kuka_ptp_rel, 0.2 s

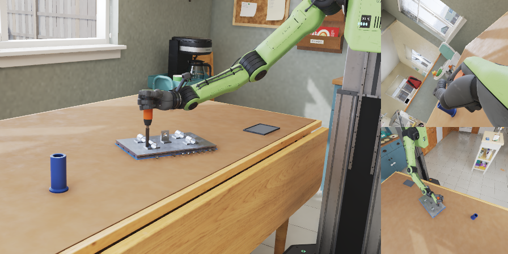R joints 14 38 50 23 128, 616 -508 189, 89 45 3, 45 -89 -1, 0, tips 35 64 102, 20 38 68, 6 37 67, -9 34 61. Torso joints 746. Base. Camera 1667 365 466, -81 -54 -25, -57 82 5

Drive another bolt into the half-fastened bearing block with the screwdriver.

PTP_REL {A1 -0.41, A2 0.26, A3 0.72, A4 -0.38, A5 0.32}
SET_middle({middle_x -1.4, middle_y 0.2, middle_z -0.8})
